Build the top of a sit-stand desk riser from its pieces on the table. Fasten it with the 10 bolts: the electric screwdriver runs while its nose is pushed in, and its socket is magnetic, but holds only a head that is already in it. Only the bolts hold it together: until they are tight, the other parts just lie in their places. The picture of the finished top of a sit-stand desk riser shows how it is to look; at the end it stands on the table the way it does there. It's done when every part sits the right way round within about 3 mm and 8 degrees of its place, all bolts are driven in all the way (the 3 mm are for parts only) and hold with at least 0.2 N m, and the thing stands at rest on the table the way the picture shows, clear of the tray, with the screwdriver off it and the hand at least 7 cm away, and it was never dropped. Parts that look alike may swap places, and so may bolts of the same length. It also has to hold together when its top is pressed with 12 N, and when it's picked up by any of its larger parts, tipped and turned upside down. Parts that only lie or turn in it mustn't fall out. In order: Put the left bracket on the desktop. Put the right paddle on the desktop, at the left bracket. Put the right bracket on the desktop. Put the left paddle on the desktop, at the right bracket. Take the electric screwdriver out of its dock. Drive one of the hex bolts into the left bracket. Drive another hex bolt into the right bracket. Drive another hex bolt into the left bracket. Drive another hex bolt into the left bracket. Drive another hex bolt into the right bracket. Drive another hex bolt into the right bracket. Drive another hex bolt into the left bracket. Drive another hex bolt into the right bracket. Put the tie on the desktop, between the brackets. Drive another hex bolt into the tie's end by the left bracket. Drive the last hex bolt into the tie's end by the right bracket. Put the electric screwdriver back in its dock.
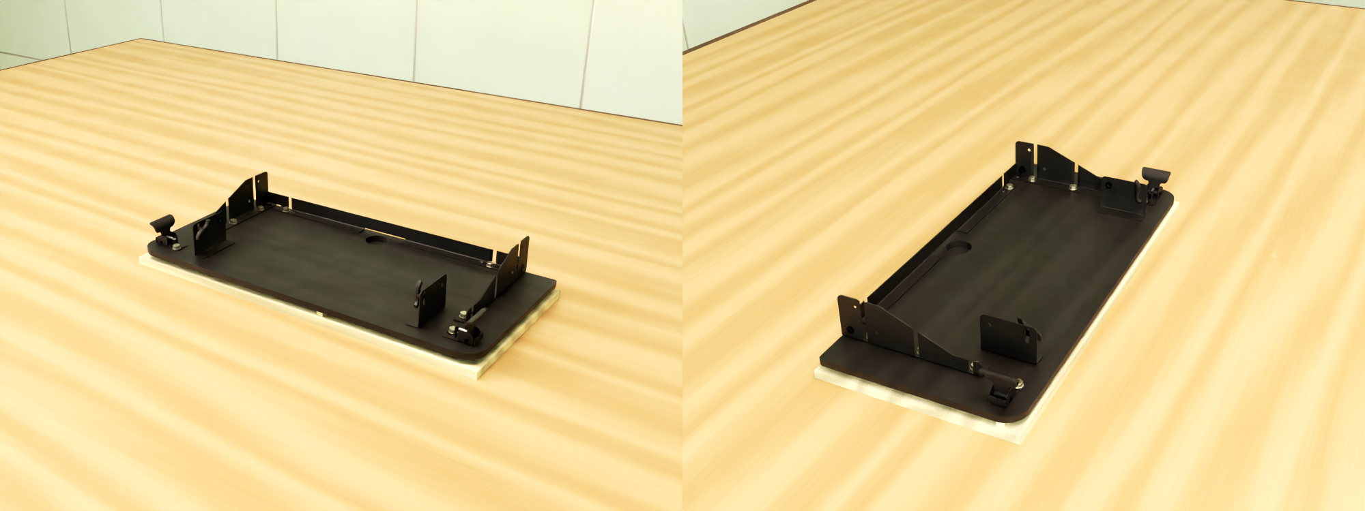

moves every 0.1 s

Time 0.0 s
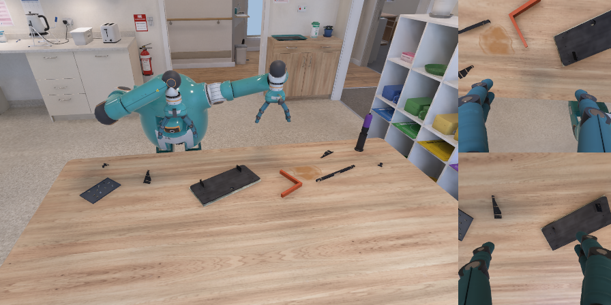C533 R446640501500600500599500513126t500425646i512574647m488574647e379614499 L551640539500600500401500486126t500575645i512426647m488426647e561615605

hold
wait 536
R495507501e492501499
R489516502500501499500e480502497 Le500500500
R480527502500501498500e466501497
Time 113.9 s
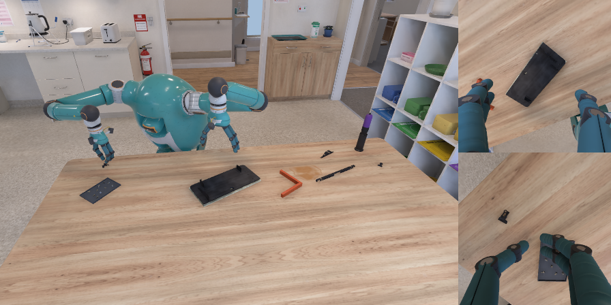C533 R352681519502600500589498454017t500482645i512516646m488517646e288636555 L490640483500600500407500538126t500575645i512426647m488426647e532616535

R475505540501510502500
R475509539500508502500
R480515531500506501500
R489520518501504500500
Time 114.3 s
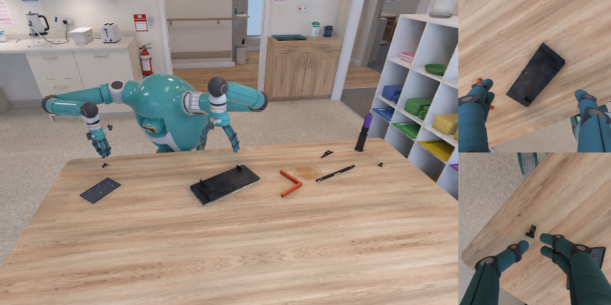C533 R342686534500600499583499444017t500482645i512516646m488517646e278636569 L490640483500600500407500538126t500575645i512426647m488426647e532616535

R495521508501502501500
R499517502
R500511500500500500500
hold
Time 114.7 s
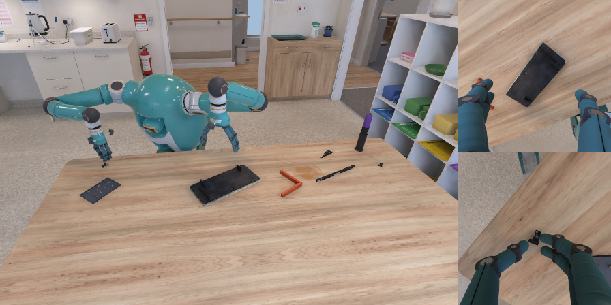C533 R342692535500600500582500443017t500482645i512516646m488517646e277639572 L490640483500600500407500538126t500575645i512426647m488426647e532616535

hold
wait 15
R500501500
R501503500
R501505500
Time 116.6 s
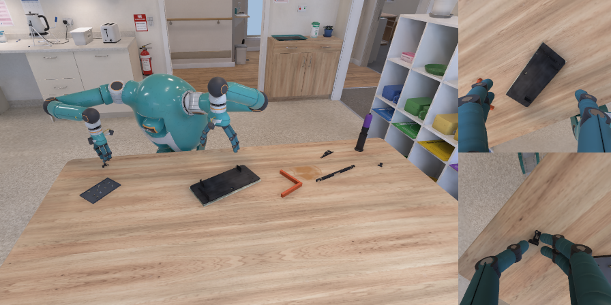C533 R342693535500600500582500443017t500482645i512516646m488517646e277640572 L490640483500600500407500538126t500575645i512426647m488426647e532616535

R501506500
R501506500
R501506500500499500500
R500506500
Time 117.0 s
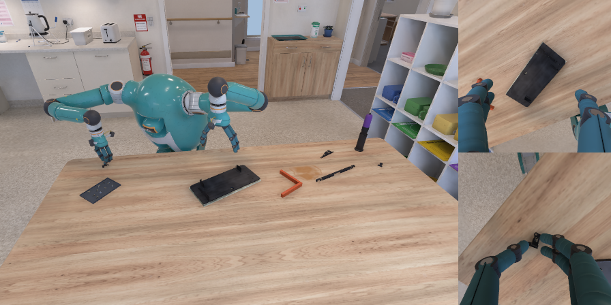C533 R342695535500600500583500444017t500482645i512516646m488517646e277641571 L490640483500600500407500538126t500575645i512426647m488426647e532616535

R500506500
R500506500
R500505500
R500505499
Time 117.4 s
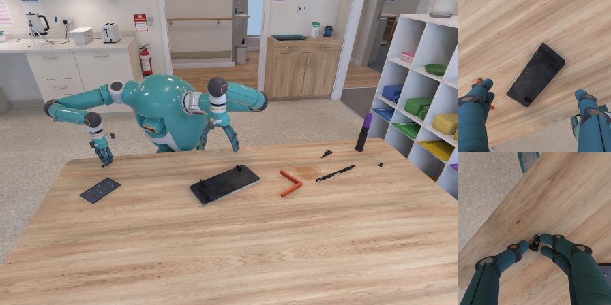C533 R342698535500600500583500444017t500482645i512516646m488517646e277643572 L490640483500600500407500538126t500575645i512426647m488426647e532616535

R500506499500499500500
R500506500
R500506501
R500505501
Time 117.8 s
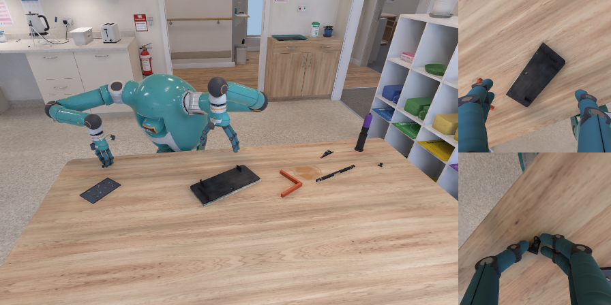C533 R342700535500600500583500445017t500482645i512516646m488517646e277644572 L490640483500600500407500538126t500575645i512426647m488426647e532616535

R500503500
R500500500
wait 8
Rt500504500i500496500m500496500
hold
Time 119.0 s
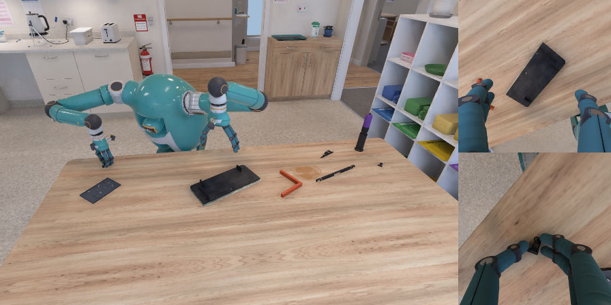C533 R342700535500600500583500445017t500482645i512516646m488516646e277644572 L490640483500600500407500538126t500575645i512426647m488426647e532616535

Rt500505500
Rt500504500i500496500m500496500
Rt500503499i500498500m500498500
Rt500507497i500495498m500495498
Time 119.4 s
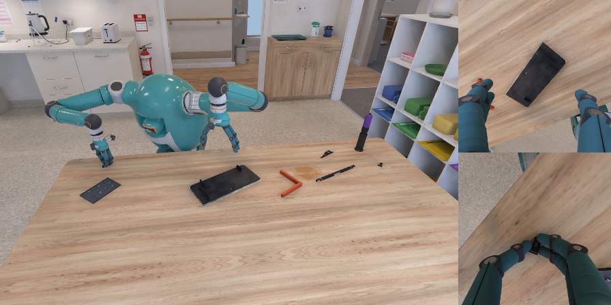C533 R342700535500600500583500445008t500487645i512512646m488512646e277644572 L490640483500600500407500538126t500575645i512426647m488426647e532616535

Rt500510495i500493497m500492497
Rt500509496
Rm500492497
Rt500507498
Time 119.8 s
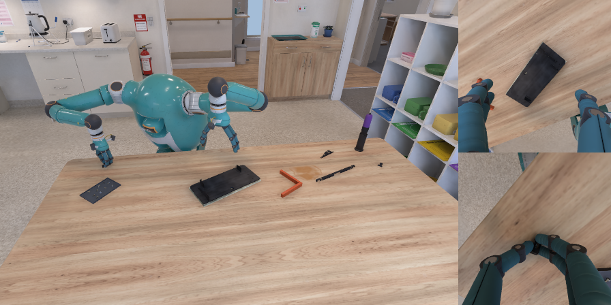C533 R342700535500600500583500445004t500490644i512509645m488512646e277644572 L490640483500600500407500538126t500575645i512426647m488426647e532616535

hold
hold
Rm500491497
Ri500494498
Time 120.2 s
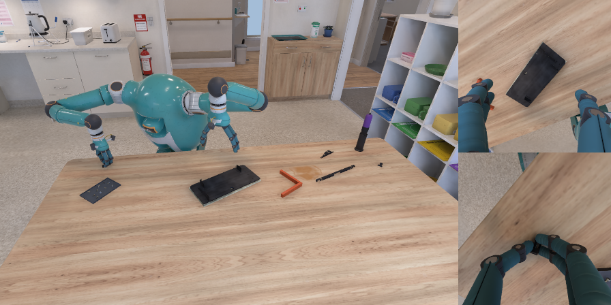C533 R342700535500600500583500445004t500490644i512510645m488512646e277644572 L490640483500600500407500538126t500575645i512426647m488426647e532616535

hold
hold
Rt500508497
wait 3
Rt500507497
Ri500495498
hold
Rt500506498
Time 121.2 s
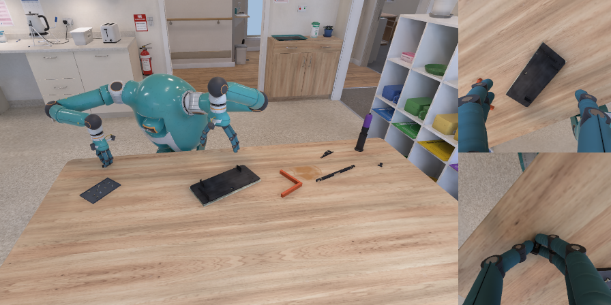C533 R342700535500600500583500445003t500490645i512509646m488512646e277644572 L490640483500600500407500538126t500575645i512426647m488426647e532616535

hold
R500497500 L498500500500500501500t500495500i500505500m500505500
R500487500m500492497 L489502501500499504500
R502476498500496499500i500496498 L478504502500498507500t500491500i500509500m500509500
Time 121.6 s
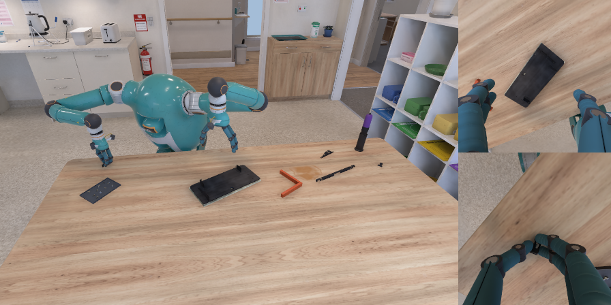C533 R342698535500600500583500445004t500489645i512509646m488511646e277643572 L488640483498600500407498537124t500571646i512430647m488430647e532616534

R510467491500484497500t500505498i500497499m500493498 L468506504501496512500t500489500i500511500m500511500
R518465484500473494500 L461507504502495517500t500496501i500503501m500503501
R522471480499467492500 L461508504502494520500t500485503i500511502m500511502
R523478479498465492500t500504498m500493497 L464508504502494520500t500481502i500514502m500514502
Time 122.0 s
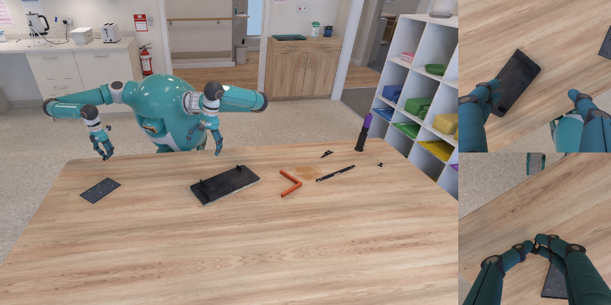C533 R349684529508600501597493476004t500489645i512509646m488512647e280638566 L472643485476597501408477531108t500562647i512438648m488438648e532617535

R522482480497465492500i500498499m500495498 L466507505503494521500t500470500i500524501m500524501
R521484480496465492500t500503499 L468507505504495521500t500476498i500520500m500520500
R520485480494465491500m500495498 L470507504504495521500t500479496i500518498m500518498e507507511
R519486481493465491500t500505498i500497499m500493497 L470507503504495521500t500484495i500515497m500515497
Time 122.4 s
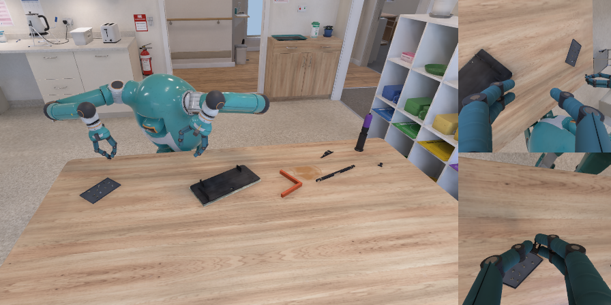C533 R358677520519598502594481528004t500489645i512509646m488512646e286639558 L458646486448586502417449522052t500532647i512462648m488462648e535620538

R519487482492466492500 L470507504504495520500t500482492i500519494m500519494
R519487482491466492500t500506498 L471507504504495520500t500475490i500528492m500528492
R518487482490466491500 L471507503505495520500t500478491i500524493m500524493
R518487482489466491500 L470507503505496520500t500487497i500515497m500515497
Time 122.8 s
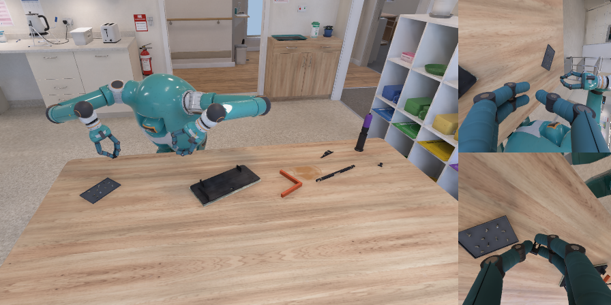C533 R367671513531595502565477573004t500489645i512509646m488511646e291641552 L444648488426567503434426512001t500506637i512489641m488489641e536624541

R519487482488467491500t500505498 L468507504505497521500t500490497i500512497m500512497
R519487481488467491500i500498499m500494498e514501487 L467507504505497521500t500495500i500507499m500507499e500505499
R520486480487467491500t500504498m500495498 L466507504506497520500t500499502i500503501m500503501
R521485480485468491500i500499499 L464508504506497520500t500516509i500489506m500489506
